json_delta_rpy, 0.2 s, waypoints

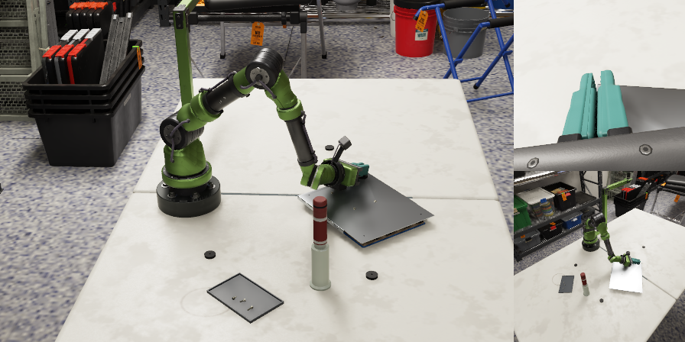R 457 105 52, 57 76 -31, 80 -60 0, 6. Camera 422 -1718 1019, -12 87 -47, 99 11 -4

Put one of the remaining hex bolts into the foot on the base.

{"arm": {"position": {"x": 0.5, "y": -1.7, "z": -0.9}, "rotation": {"roll": 0.1, "pitch": 0.0, "yaw": 0.0}, "grip": 0.06}}
